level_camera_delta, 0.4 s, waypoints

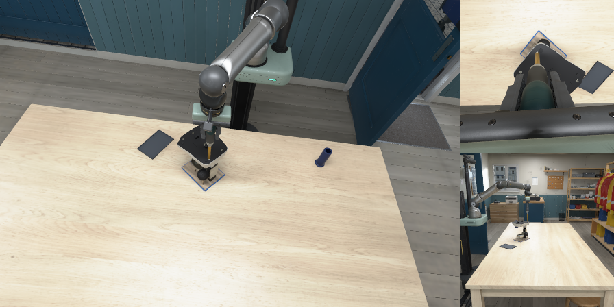R -2 674 538, -1 100 1, -100 -1 1, 34. Base. Camera 1788, 8 82 57, 100 -9 0

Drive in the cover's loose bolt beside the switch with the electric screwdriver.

R500502500499499499490 B500499500
